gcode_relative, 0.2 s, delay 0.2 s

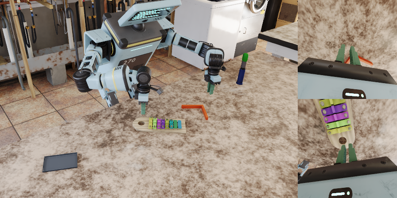R 548 -269 110, 0 0 -100, 77 -64 0, 10. L 587 215 82, 0 0 -100, 94 -33 0, 16. Base. Camera 1479 -1001 915, -66 54 -53, 62 78 3

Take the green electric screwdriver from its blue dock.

T1 G91 G1 X0.0 Y0.0 Z0.0 A0.0 B0.0 C0.0 S9.8
T2 G91 G1 X-2.0 Y25.4 Z26.4 A0.1 B-0.1 C-1.1 S62.0
